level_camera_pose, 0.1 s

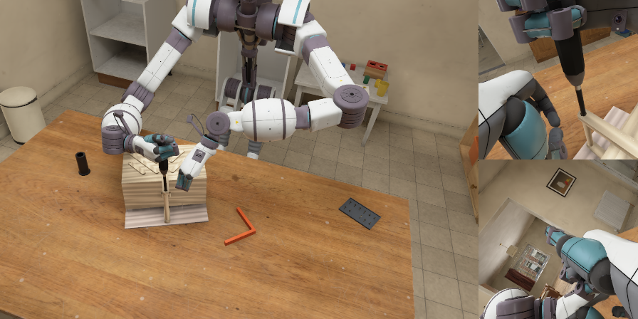R -114 772 960, 95 -10 30, 30 -3 -95, 0, tips 85 117 98, 32 56 89, 7 49 77. L -116 947 940, -25 97 8, 29 0 96, 0, tips 24 -46 133, 27 -70 136, 9 -54 93. Base. Camera 1150, 6 65 75, 100 -8 0
R471693490595490530530497405000t500500500i500500500m500500500 L471737485475597508529500596000t500500500i500500500m500500500 B500500500

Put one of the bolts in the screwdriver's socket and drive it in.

Rt499500501i501501497m500502495 Li500501500m499499500
